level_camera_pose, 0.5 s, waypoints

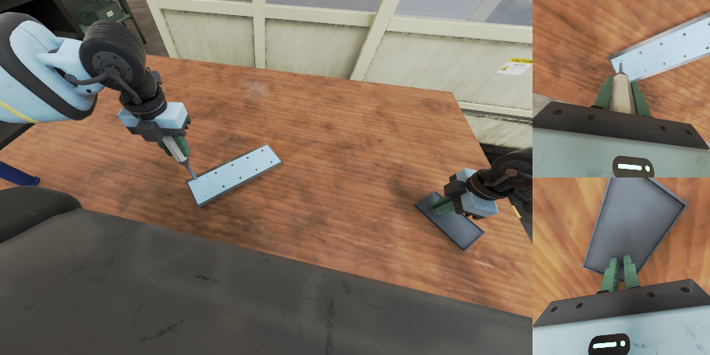R 497 483 194, 0 100 0, -36 0 -93, 11. L -217 336 285, 0 100 0, 100 0 -6, 30. Base. Camera 1259, 0 85 53, 100 0 0
R624621299500600500464500407011 L446584321500600500600500494030 B500500500

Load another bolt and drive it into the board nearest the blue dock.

R620621300500600500464500407011 L446584321500600500600500494014
